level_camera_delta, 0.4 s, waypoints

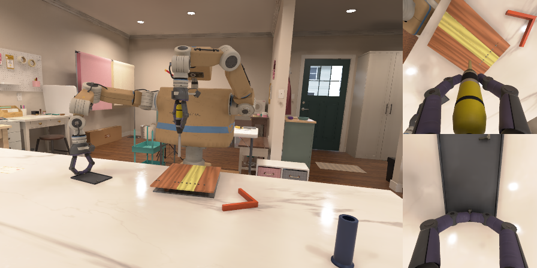R -520 372 1050, 9 99 -5, -47 0 -88, 0, tips 0 -7 128, 0 6 129. L -82 118 970, 1 100 0, 51 0 -86, 25, tips 0 21 146, 0 -21 146. Base. Camera 378, 1 16 99, 100 -4 0

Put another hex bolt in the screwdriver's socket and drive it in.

R501496500t500502499i500496498 L500499500500500500485t500478491i500533483
